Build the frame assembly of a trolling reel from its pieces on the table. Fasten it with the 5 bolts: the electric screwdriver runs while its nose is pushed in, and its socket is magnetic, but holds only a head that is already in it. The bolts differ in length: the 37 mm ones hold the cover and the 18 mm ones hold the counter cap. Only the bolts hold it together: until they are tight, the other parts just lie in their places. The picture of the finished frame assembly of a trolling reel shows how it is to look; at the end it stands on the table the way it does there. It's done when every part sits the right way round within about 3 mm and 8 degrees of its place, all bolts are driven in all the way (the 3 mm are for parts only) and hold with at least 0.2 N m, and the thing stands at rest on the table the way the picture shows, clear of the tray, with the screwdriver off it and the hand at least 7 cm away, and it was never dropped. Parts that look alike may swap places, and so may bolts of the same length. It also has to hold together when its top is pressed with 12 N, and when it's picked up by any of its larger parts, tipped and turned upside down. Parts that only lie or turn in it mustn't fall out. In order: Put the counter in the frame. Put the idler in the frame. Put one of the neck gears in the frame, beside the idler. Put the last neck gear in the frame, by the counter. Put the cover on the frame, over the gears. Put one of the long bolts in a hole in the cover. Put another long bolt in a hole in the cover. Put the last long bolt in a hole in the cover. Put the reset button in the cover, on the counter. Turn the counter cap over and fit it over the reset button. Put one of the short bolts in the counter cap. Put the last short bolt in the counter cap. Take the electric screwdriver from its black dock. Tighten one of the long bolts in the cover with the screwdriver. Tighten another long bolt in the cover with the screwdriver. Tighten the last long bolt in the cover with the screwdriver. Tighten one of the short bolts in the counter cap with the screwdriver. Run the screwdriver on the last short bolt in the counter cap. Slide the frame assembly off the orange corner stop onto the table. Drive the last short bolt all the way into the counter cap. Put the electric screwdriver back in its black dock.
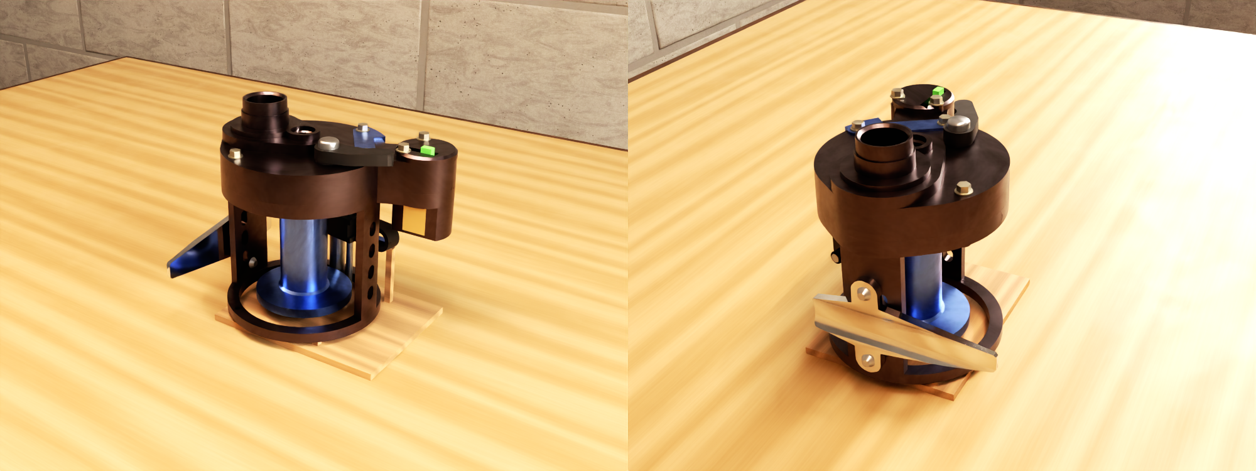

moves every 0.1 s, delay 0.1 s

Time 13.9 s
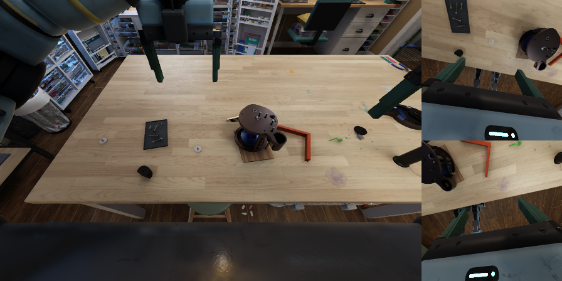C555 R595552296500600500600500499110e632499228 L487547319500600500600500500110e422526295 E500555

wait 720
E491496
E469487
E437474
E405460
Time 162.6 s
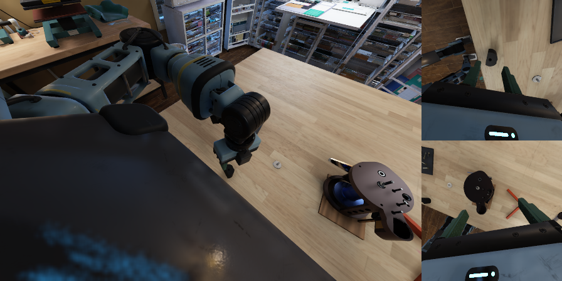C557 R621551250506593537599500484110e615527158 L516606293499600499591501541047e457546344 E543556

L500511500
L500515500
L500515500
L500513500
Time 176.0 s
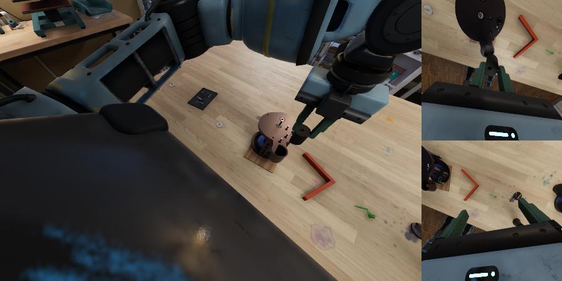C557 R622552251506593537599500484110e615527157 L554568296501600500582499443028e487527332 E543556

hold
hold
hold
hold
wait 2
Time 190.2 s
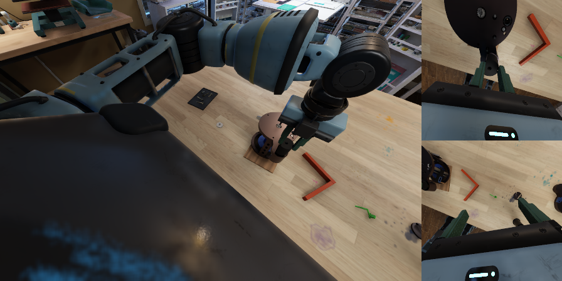C557 R622552251506593537599500484110e615527158 L553586298500600500582500443028e485537334 E543556

L500505501
hold
L500501500
L501501499
hold
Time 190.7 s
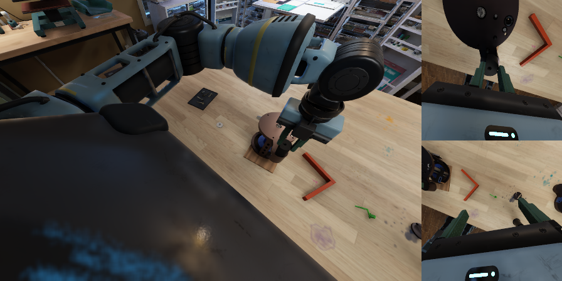C557 R622552251506593537599500484110e615527158 L553587298500600500582500443028e485538334 E543556

L501501500
hold
L500502501
L499502500
hold
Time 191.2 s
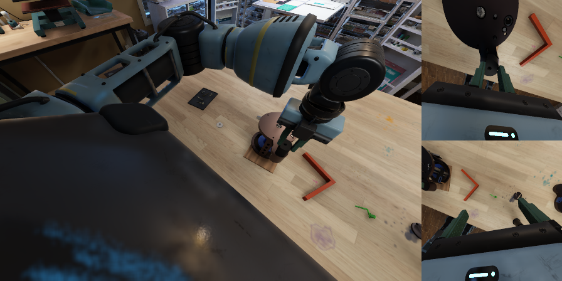C557 R622552251506593537599500484110e615527158 L553587298500600500582500443028e485538334 E543556

L500502499
hold
hold
hold
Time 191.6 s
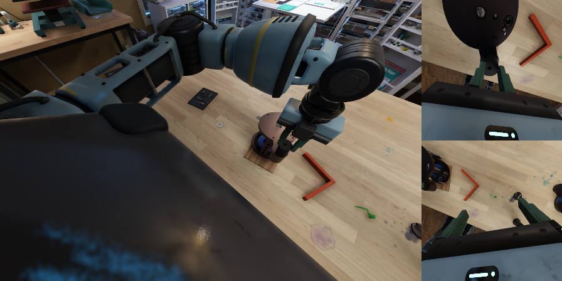C557 R622552251506593537599500484110e615527158 L553587298500600500582500443028e485538334 E543556

L500504500
L500507500
L500508500
L500505500e499499500
L500504500
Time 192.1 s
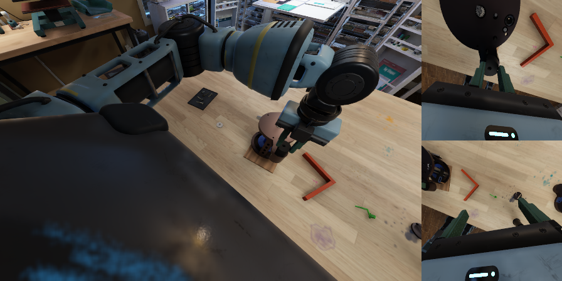C557 R622552251506593537599500484110e615527157 L553590298500600500582500443028e485539334 E543556

L500504500
L500506500
L500505500
L500505500
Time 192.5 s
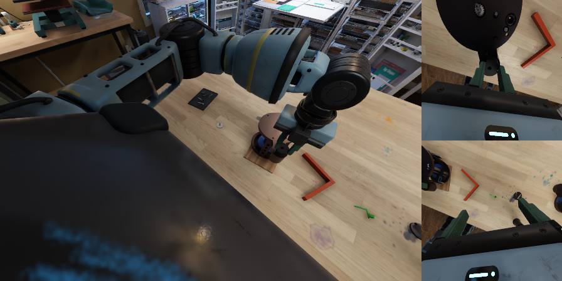C557 R622553251506593537599500484110e615527158 L553593298500600500582500443028e485541334 E543556

L500505500
L500506500
L500505500
L500504500
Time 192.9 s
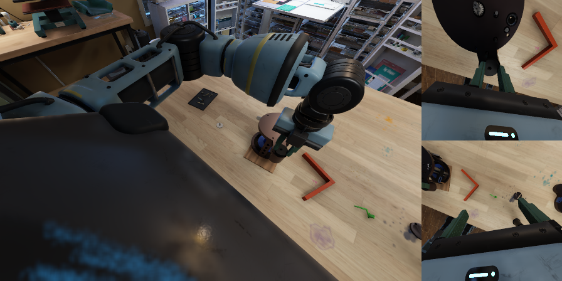C557 R622553251506593537599500484110e615527158 L553595298500600500582500443028e485542334 E543556

hold
hold
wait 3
L500503500500500500515
L500503500500500500508
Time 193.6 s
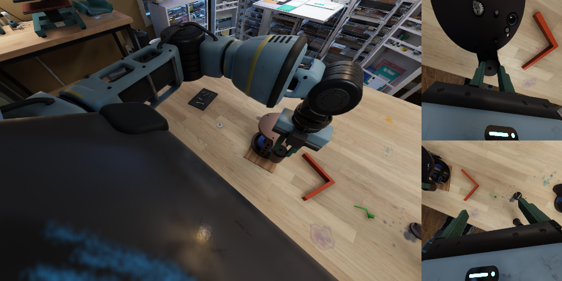C557 R622553251506593537599500484110e615527158 L553595298500600500582500443028e485542335 E543556

hold
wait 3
L499501500
L499496501
L499487501
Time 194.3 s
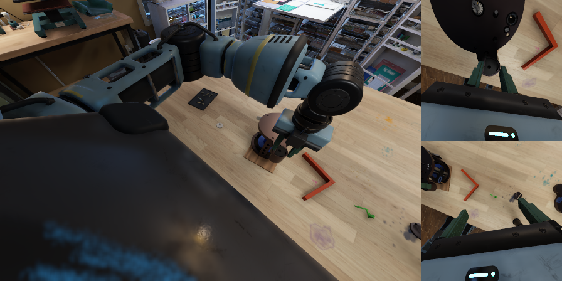C557 R622553251506593537599500484110e615527158 L553595298500600500582500443036e485542335 E543556

L500477500
L501473499
L501476500
L500483500
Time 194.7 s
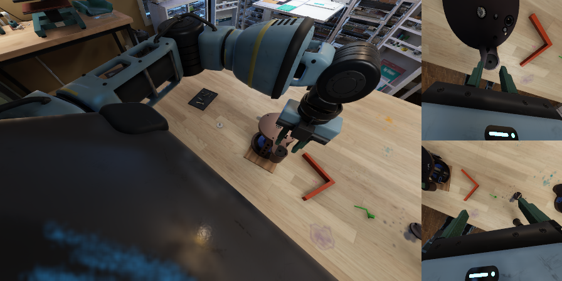C557 R622553251506593537599500484110e615527158 L553585298500600500582500443036e485537334 E543556

L501490500
hold
L500500500
hold
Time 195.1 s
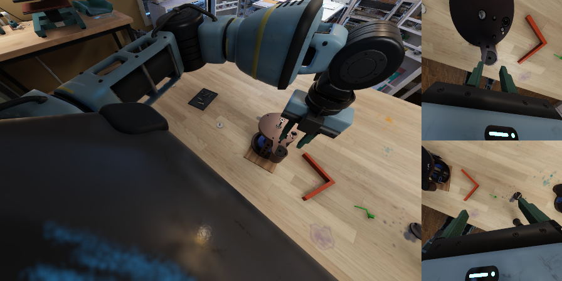C557 R622553251506593537599500484110e615527158 L553582298500600500582500443036e485536334 E543556

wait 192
E491499
E472495
E445489
E416483
